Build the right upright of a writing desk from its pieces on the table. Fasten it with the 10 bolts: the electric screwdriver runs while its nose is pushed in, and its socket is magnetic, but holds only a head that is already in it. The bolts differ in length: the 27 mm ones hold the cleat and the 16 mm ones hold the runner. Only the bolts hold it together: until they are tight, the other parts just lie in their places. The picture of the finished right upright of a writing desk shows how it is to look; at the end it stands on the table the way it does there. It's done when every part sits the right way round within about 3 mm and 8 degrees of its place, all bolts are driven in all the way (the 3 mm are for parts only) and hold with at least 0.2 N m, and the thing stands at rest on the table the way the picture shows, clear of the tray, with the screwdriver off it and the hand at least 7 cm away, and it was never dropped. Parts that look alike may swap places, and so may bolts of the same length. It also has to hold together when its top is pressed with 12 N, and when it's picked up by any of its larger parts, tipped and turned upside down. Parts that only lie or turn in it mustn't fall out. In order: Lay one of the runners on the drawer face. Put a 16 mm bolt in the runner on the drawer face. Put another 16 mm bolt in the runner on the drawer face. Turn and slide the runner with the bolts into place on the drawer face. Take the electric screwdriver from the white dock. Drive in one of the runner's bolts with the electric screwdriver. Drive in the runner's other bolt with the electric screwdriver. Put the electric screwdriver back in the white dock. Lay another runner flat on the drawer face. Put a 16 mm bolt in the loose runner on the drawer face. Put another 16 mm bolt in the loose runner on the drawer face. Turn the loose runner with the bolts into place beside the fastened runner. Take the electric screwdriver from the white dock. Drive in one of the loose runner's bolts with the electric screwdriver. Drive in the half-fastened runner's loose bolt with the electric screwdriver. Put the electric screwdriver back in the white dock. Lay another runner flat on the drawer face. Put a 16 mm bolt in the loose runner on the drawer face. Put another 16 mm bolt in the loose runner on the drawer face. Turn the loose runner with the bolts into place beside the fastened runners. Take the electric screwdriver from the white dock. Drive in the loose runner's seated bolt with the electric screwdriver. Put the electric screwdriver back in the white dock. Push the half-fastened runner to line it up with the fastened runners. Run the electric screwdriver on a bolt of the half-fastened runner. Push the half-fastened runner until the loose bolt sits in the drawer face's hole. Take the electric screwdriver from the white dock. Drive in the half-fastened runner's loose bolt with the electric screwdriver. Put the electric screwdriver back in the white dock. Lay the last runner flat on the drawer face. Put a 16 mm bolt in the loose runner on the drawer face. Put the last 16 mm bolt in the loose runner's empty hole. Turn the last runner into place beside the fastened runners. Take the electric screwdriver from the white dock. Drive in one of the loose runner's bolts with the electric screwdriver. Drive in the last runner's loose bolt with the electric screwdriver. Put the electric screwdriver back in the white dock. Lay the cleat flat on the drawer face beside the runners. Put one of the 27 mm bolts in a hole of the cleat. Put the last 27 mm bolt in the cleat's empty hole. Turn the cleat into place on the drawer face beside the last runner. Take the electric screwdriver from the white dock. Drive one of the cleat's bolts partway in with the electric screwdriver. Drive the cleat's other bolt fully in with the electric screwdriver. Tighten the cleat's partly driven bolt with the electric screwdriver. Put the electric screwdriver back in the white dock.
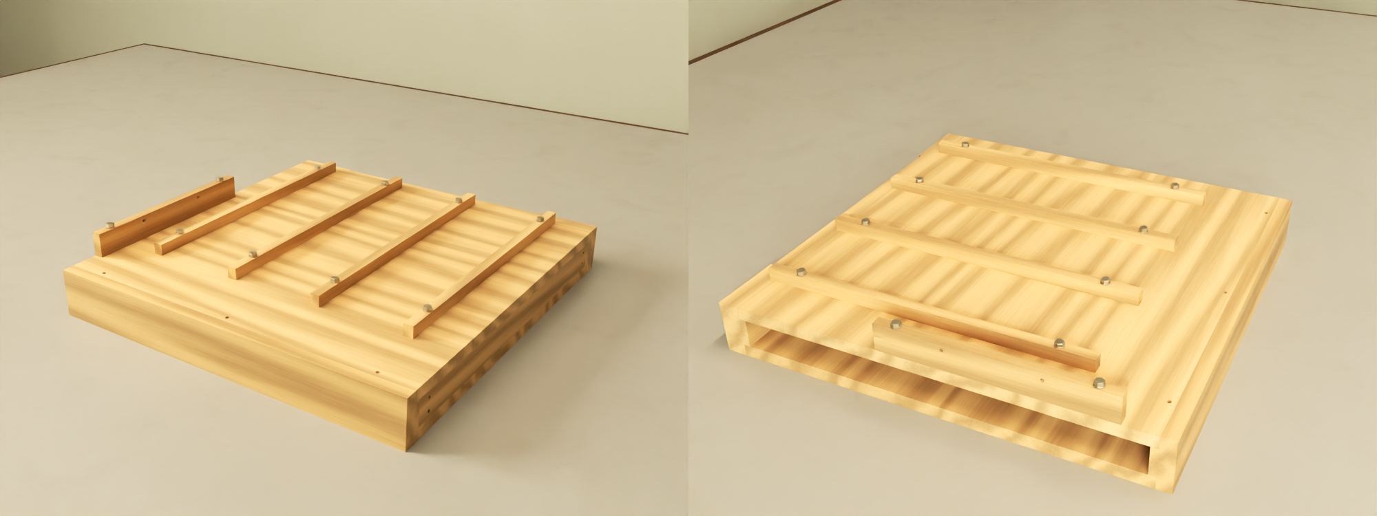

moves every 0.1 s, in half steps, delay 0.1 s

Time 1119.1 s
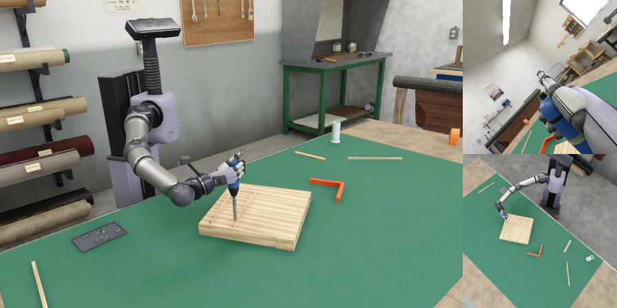C522 R502605504542480589589492456000t558579566i518539578m504532572r491532570e418608534

hold
hold
hold
Rm500500492
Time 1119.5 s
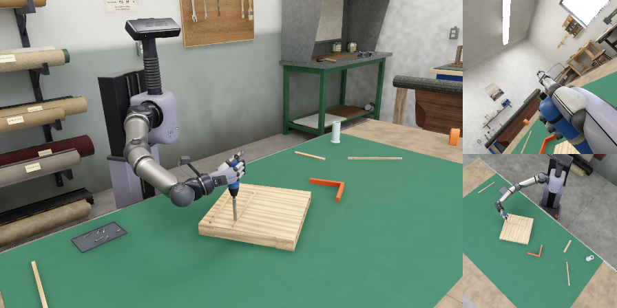C522 R502605504542480589589492456000t558579566i518539578m504532572r491532570e418608534

R500506500
hold
Rr500499494
hold
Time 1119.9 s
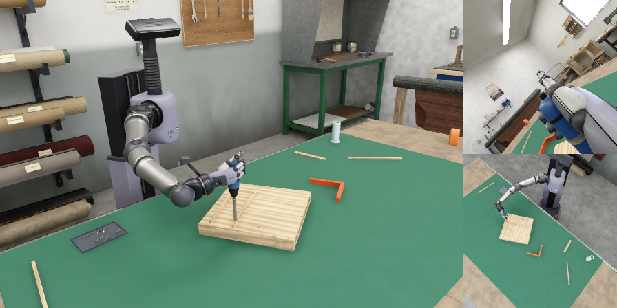C522 R502605504542480589589492456000t558579566i518539578m504532572r491532570e418608534

hold
hold
hold
hold
